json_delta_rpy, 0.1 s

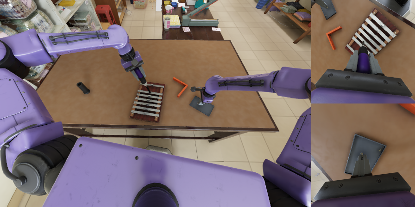R 514 -226 32, 3 -3 -100, 100 9 3, 2. L 505 171 222, -1 -32 -95, -51 82 -27, 31. Base. Camera 114 12 663, 47 9 -88, 19 -98 0

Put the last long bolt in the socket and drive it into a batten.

{"right": {"position": {"x": 1.7, "y": 22.0, "z": 0.5}, "rotation": {"roll": 3.5, "pitch": 0.2, "yaw": -0.8}, "grip": 0.00}, "left": {"position": {"x": 4.7, "y": -12.3, "z": -7.8}, "rotation": {"roll": -3.7, "pitch": 0.0, "yaw": 0.0}, "grip": 0.22}}
